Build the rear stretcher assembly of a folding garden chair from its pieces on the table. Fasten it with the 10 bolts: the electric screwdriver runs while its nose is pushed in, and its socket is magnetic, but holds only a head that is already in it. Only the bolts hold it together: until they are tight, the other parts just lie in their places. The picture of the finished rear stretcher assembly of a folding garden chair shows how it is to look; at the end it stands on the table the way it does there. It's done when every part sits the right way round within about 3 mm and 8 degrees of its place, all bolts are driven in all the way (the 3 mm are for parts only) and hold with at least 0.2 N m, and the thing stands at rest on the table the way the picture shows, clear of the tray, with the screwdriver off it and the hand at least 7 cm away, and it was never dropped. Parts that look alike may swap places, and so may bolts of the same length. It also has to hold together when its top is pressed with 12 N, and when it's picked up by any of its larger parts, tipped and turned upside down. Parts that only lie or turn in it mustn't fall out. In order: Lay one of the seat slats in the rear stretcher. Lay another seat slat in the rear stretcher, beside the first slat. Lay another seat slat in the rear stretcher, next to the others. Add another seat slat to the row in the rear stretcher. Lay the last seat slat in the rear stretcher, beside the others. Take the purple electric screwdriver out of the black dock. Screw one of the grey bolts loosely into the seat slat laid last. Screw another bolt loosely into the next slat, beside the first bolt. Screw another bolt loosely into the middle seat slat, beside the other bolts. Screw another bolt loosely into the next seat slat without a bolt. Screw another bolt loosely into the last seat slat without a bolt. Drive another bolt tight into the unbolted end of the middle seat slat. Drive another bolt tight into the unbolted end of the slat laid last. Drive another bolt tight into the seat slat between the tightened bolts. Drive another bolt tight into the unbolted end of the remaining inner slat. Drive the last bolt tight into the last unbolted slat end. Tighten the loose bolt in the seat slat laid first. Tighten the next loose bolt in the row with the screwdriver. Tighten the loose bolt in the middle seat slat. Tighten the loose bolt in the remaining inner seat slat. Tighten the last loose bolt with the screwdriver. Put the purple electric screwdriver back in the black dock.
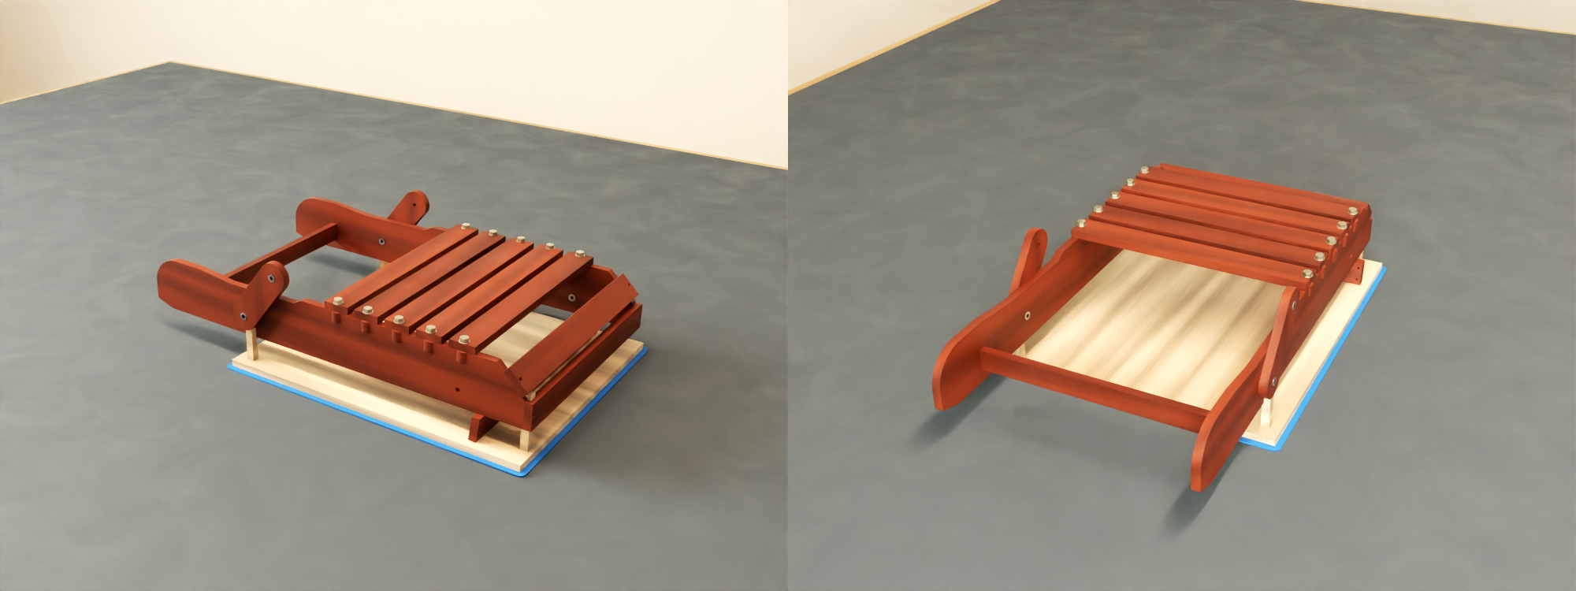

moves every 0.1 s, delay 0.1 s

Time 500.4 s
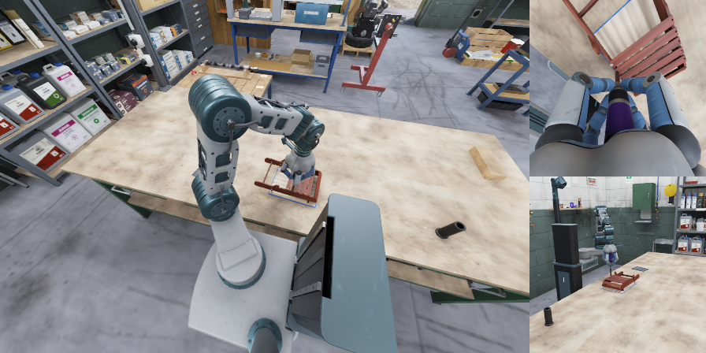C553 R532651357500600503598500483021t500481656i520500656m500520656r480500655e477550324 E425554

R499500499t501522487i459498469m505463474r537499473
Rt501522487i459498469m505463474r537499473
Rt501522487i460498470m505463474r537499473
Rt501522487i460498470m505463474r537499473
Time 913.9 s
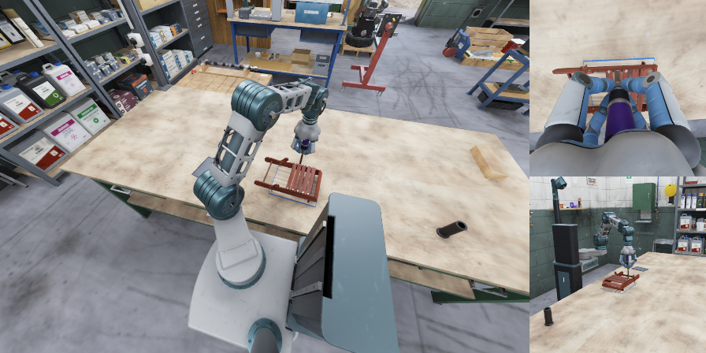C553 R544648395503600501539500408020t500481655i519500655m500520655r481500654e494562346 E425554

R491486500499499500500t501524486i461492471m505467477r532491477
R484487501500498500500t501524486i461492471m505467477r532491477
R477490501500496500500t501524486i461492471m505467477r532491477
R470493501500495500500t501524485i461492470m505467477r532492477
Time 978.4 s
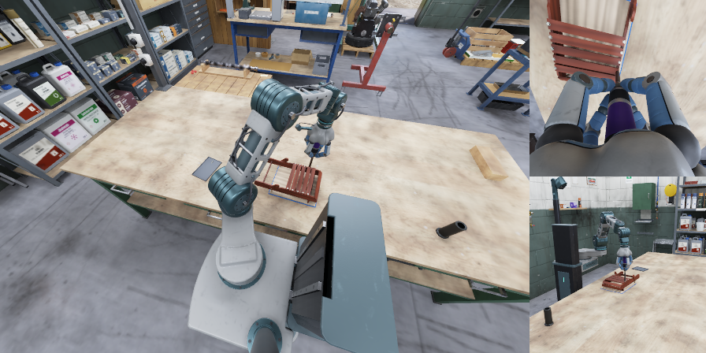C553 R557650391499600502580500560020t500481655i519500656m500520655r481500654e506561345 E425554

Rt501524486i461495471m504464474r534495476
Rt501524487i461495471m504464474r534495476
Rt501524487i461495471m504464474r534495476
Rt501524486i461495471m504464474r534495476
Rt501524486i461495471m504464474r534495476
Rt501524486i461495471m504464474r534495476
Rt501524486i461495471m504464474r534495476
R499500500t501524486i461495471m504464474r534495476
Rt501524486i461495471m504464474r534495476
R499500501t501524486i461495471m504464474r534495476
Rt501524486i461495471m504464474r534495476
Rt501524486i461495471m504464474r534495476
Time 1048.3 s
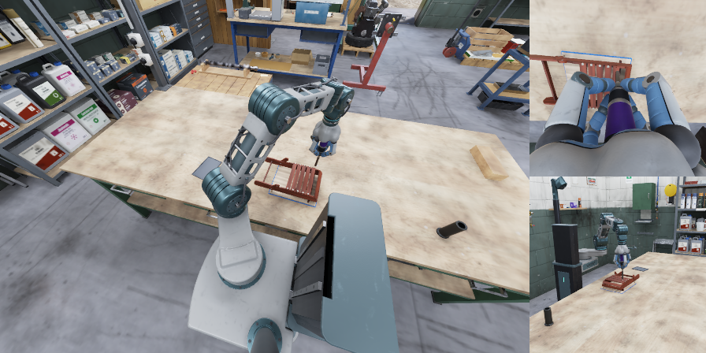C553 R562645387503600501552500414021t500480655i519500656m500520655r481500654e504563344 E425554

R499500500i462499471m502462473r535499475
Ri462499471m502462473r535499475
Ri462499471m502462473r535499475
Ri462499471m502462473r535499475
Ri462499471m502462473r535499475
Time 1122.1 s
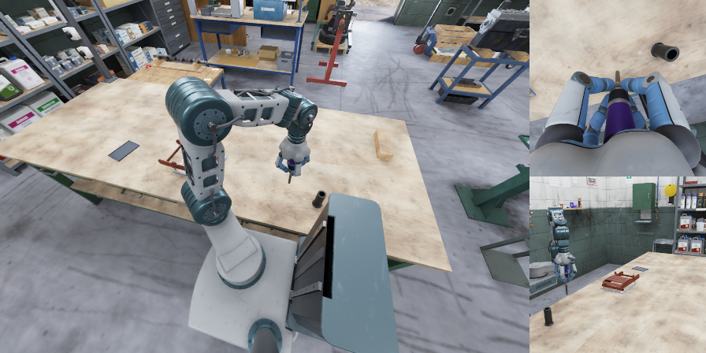C553 R526639359502600500520499402021t500480656i519500656m500520656r481500655e469549321 E425554

Ri463503473r536503474
Ri463503473r536503474
Ri463503473r536503474
Ri463503473r536503474
Ri463503473r536503474
Ri463503473r536503474
Ri463503473r536503474
Ri463503473r536503474
R500498500i463503473r536503474
R501496500i463503473r536503474
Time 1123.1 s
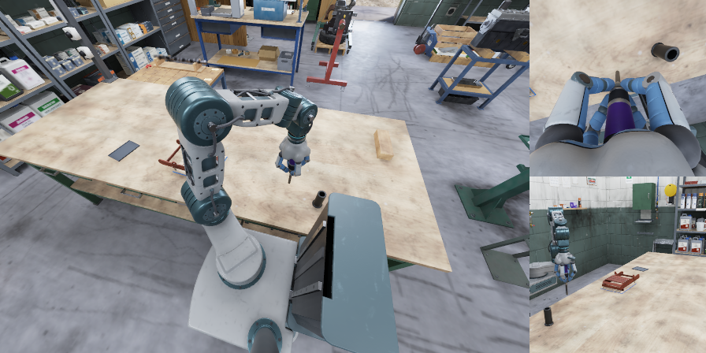C553 R526639359502600500520499402021t500480656i519500656m500520656r481500655e469549321 E425554

R503493499i463503473r536503474
R509493497500501500500i463503473r536503474
R515494495500502500500i463503473r536503474
R521497493500504500500i463503473r536503474
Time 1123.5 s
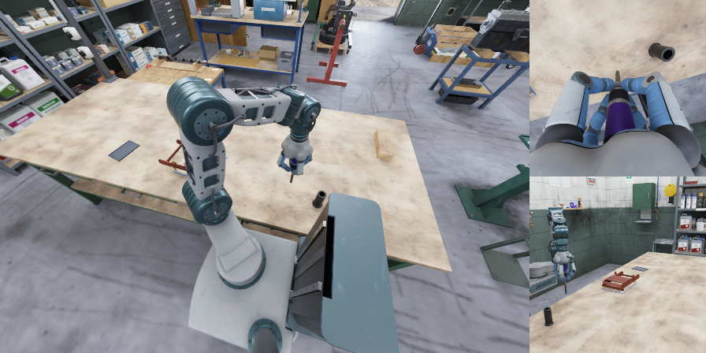C553 R528637358502600500519499402021t500480656i519500656m500520656r481500655e469549321 E425554

R526500491500506500500i463503473r536503474
R532501490500508500500i463503473r536503474
R536501489500509500500i463503473r536503474
R538500489500509500500i463503473r536503474
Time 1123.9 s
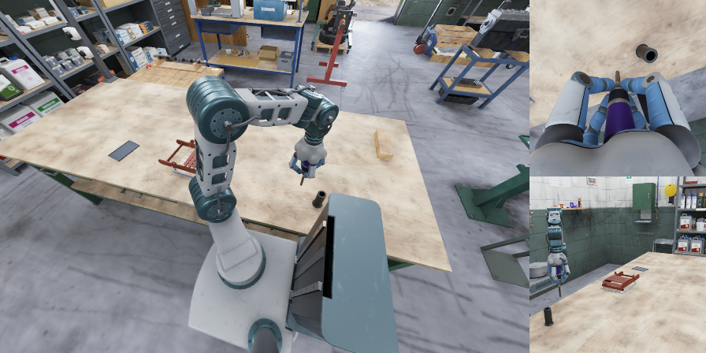C553 R540637354502600500509499400021t500480656i519500656m500520656r481500655e476550323 E425554

R538500489500508500500i463503473r536503474
R534501489500508499500i463503473r536503474
R529502490500507499500i463503473r536503474
R522502493500504499500i463503473r536503474
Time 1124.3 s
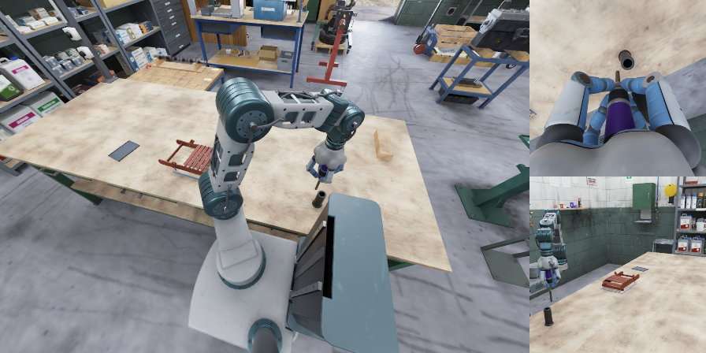C553 R555638349502600499497499400021t500480656i519500656m500520656r481500655e488552326 E425554

R516504495500502500500i463503473r536503474
R509505497i463503473r536503474
R504506499i463503473r536503474
Ri463503473r536503474
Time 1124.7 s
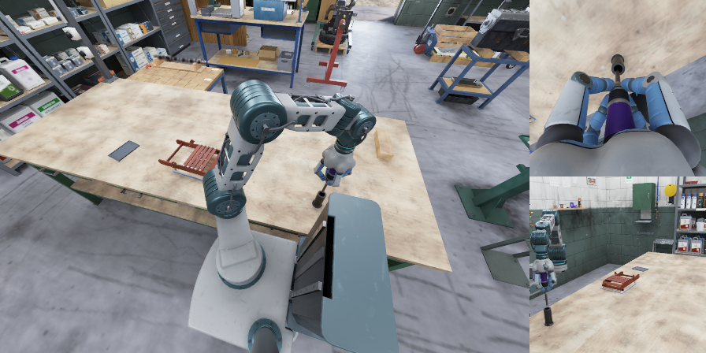C553 R562640347502600499494499400021t500480656i519500656m500520656r481500655e495554327 E425554

Ri463503473r536503474
R500499500i463503473r536503474
Ri463503473r536503474
Ri463503473r536503474
Ri463503473r536503474
Ri463503473r536503474
Ri463503473r536503474
Ri463503473r536503474
Ri463503473r536503474
Ri463503473r536503474
Ri463503473r536503474
Ri463503473r536503474
Ri463503473r536503474
Ri463503473r536503474
Ri463503473r536503474
Ri463503473r536503474
Ri463503473r536503474
Ri463503473r536503474
Ri463503473r536503474
Ri463503473r536503474
Ri463503473r536503474
R500502499i463503473r536503474
R500505499i463503473r536503474
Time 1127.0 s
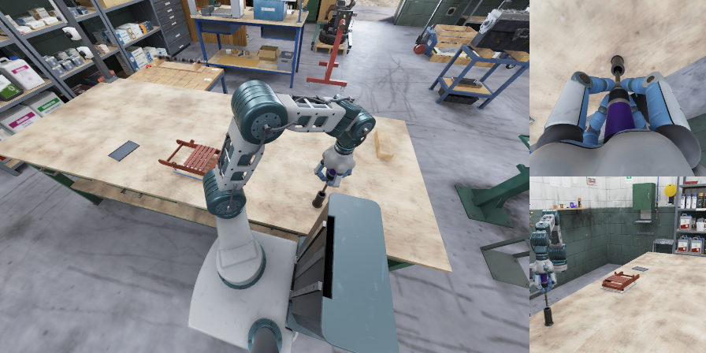C553 R562641347502600499494499400021t500480656i519500656m500520656r481500655e495554327 E425554

R500508499i463503473r536503474
R500511499i463503473r536503473
R499514500i463503473r536503473
R499516500i463503473r536503474
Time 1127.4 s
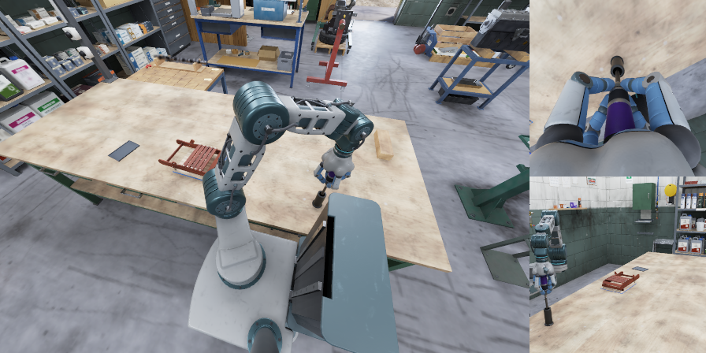C553 R562645347502600499494499400021t500480656i519500656m500520656r481500655e496555327 E425554

R499519500i463503473r536503474
R500522500i463503473r536503473
R500522500i463503473r536503473
R500521500i463503473r536503473
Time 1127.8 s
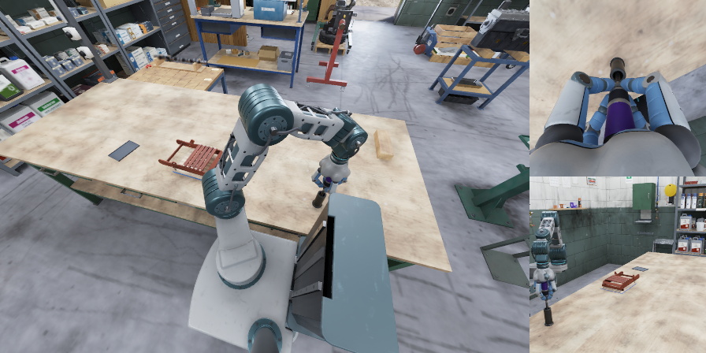C553 R562653347502600499494499400021t500480656i519500656m500520656r481500655e499556328 E425554

R500518500i463503473r536503474
R501516500i463503473r536503474
R501513499i463503473r536503473
R500510499i463503473r536503473
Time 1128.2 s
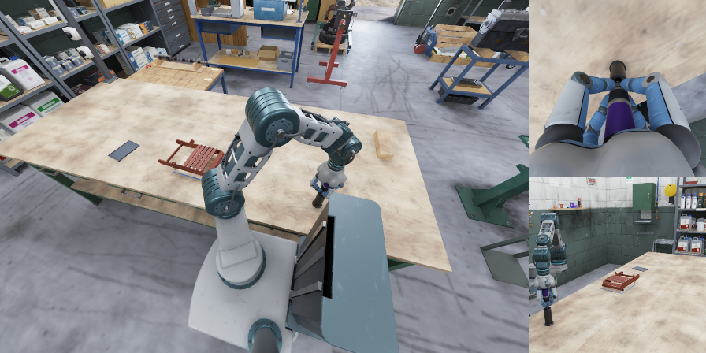C553 R562662347502600499494499400021t500480656i519500656m500520656r481500655e502559329 E425554

R500507500i463503473r536503473
R500504500i463503473r536503473
Ri463503473r536503473
Ri463503473r536503473
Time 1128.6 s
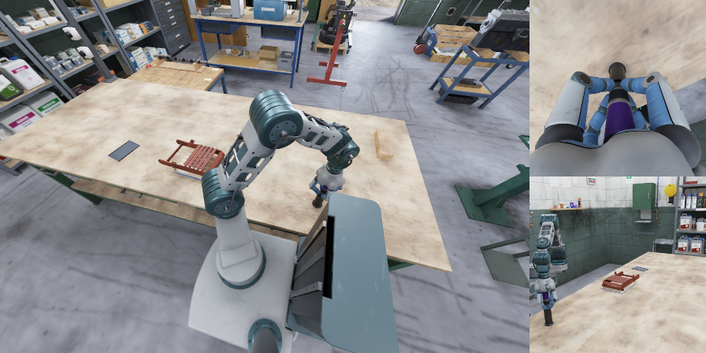C553 R562666347502600499494499400021t500480656i519500656m500520656r481500655e504560329 E425554

Ri463503473r536503473
Ri463503473r536503473
Ri463503473r536503473
Ri463503473r536503473
Ri463503473r536503473
R500500500t500515493i474502485m500472483r525502485
Rt500504498i494501497m500493497r506501497
Rt500498500i501500500m500502500r498500500
Rt500496500i503500500m500503500r496500500
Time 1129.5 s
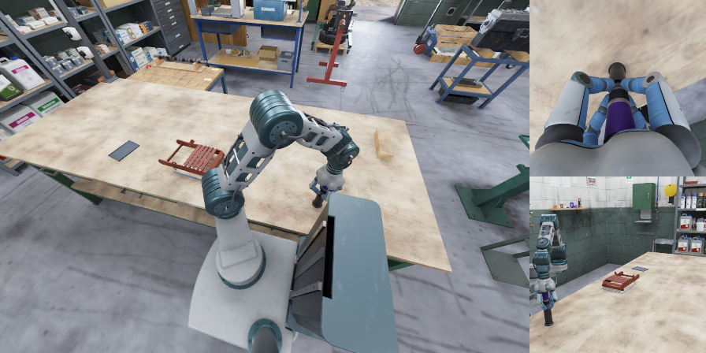C553 R562666347502600499494499400022t500480656i520500656m500521656r480500655e504560329 E425554

Rt500493500i507500500m500506500r493500500
Rt500479500i521500500m500520500r479500501
Rt500480501i523500500m500521501r477500502
Rt500487501i515500501m500514501r485500502
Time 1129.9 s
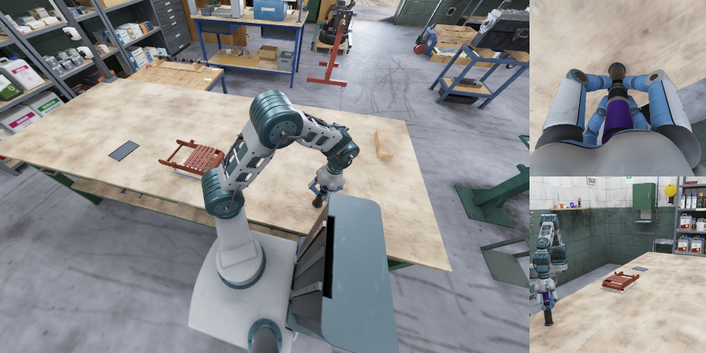C553 R562666347502600499494499400039t500470656i528500657m500528656r472500656e504560329 E425554

Rr495500501
Ri500500501
R499499500t500496500i504500500m500505500r496500500
R500496500
R500491500t500496500
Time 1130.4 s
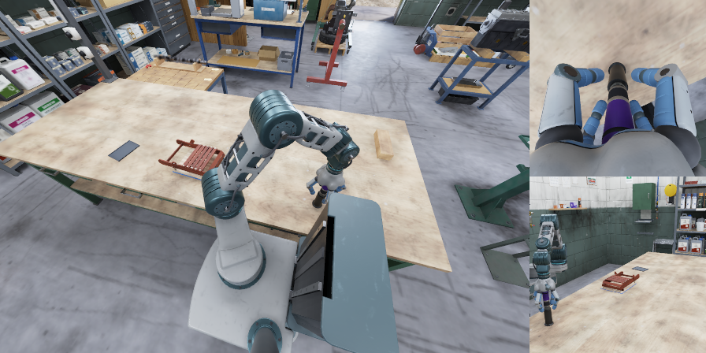C553 R562666347502600499494499400067t500457657i544500658m500543657r457500657e504560329 E425554

R500486499
R500481499r499500500
R501474500
R501469501
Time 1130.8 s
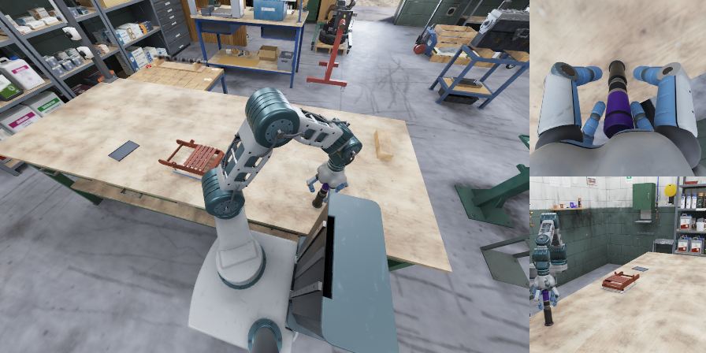C553 R562660347502600499494499400075t500453657i547500657m500547657r453500657e502558329 E425554

R500466501
R499465501
R500467501
R501471501
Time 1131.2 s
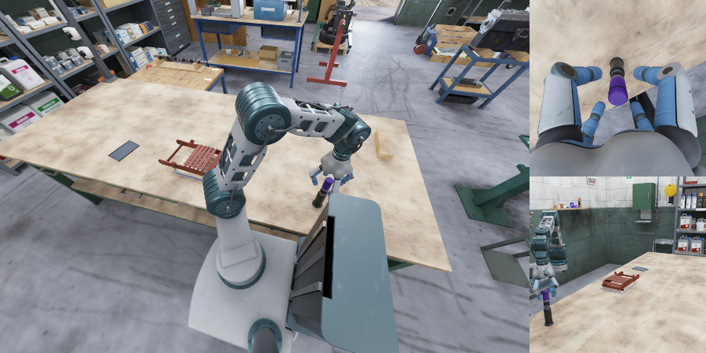C553 R562646347502600499494499400075t500453657i547500657m500547657r453500657e497555327 E425554

R500476500
R500480499500500500500
R499485499
R500490499
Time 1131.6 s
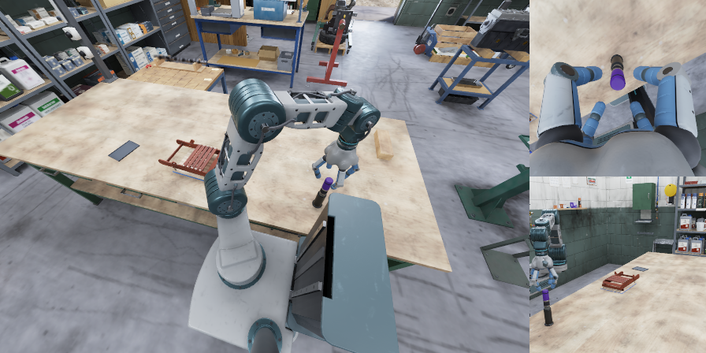C553 R562635347502600499494499400075t500453657i547500657m500547657r453500657e494553326 E425554

R500496500
hold
hold
hold
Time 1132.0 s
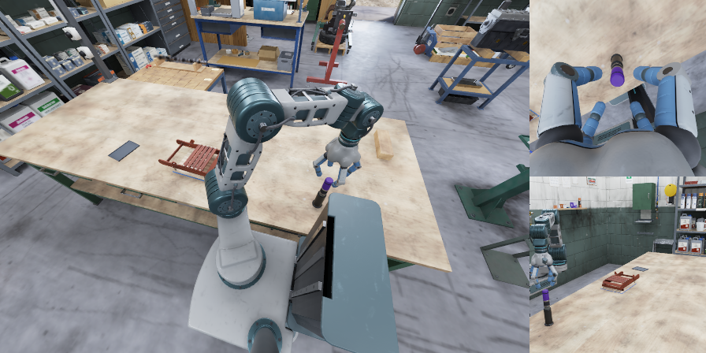C553 R562632347502600499494499400075t500453657i547500657m500547657r453500657e493552326 E425554

hold
hold
hold
hold
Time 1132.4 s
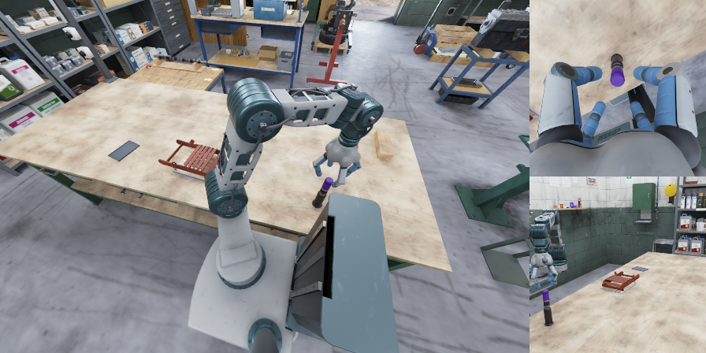C553 R562632347502600499494499400075t500453657i547500657m500547657r453500657e493552326 E425554

hold
hold
hold
hold
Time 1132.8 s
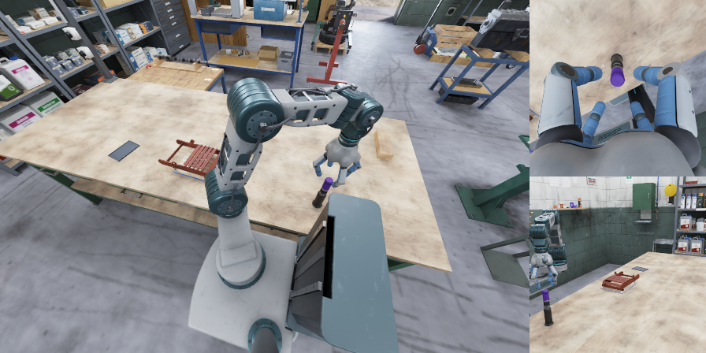C553 R562632347502600499494499400075t500453657i547500657m500547657r453500657e493552326 E425554

done
